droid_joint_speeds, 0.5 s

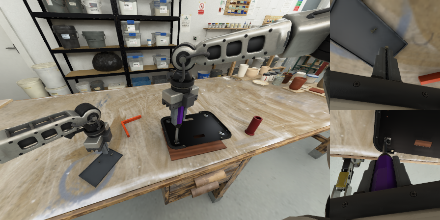R joints 130 43 -124 111 -65 77 42, 403 -184 218, 0 1 -100, 26 -97 -1, 29. L joints 77 26 -89 81 -102 84 129, 503 113 44, 3 2 -100, 96 -29 2, 2. Torso joints 351. Base. Head -20 35. Camera 123 -30 481, 77 -28 -57, -34 -94 0

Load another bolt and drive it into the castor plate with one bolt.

[0.00, 0.00, 0.00, 0.01, -0.01, -0.01, 0.01, 1.00, 0.06, -0.03, -0.09, 0.23, -0.15, -0.02, -0.41, 1.00, 0.000, 0.000, 0.000, 0.000, 0.00, 0.00]
